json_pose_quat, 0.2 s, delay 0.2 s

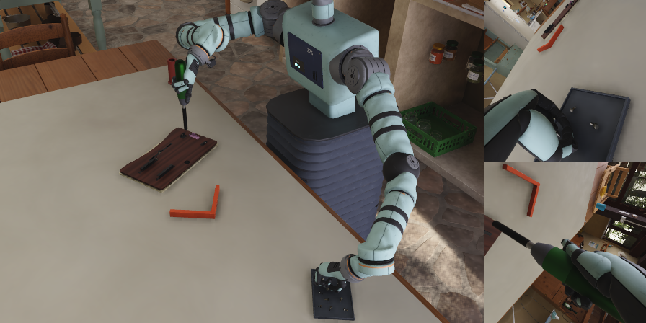R 563 -47 304, 79 -37 -50, 32 93 -18, 0, tips 56 80 66, 17 31 73, 4 22 58. L 422 587 5, 0 0 -100, -53 85 -1, 0, tips 14 -33 90, 16 -44 92, 6 -37 59. Base. Camera 1004 1202 1003, -39 -70 -59, -88 48 0
{"right": {"position": [0.563, -0.047, 0.304], "rotation": [0.476, 0.101, 0.859, -0.160], "gripper": 0.000, "thumb": [0.056, 0.080, 0.066], "index": [0.017, 0.031, 0.073], "middle": [0.004, 0.022, 0.058]}, "left": {"position": [0.422, 0.587, 0.005], "rotation": [0.002, -0.277, 0.961, -0.002], "gripper": 0.000, "thumb": [0.014, -0.033, 0.090], "index": [0.016, -0.044, 0.092], "middle": [0.006, -0.037, 0.059]}, "base": [0.000, 0.000, 0.000]}

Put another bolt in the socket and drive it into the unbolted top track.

{"right": {"position": [0.563, -0.047, 0.305], "rotation": [0.474, 0.101, 0.860, -0.159], "thumb": [0.054, 0.080, 0.068], "index": [0.017, 0.029, 0.066], "middle": [0.005, 0.025, 0.050]}, "left": {"position": [0.422, 0.588, 0.006], "thumb": [0.014, -0.034, 0.089], "index": [0.016, -0.042, 0.091], "middle": [0.006, -0.036, 0.059]}}
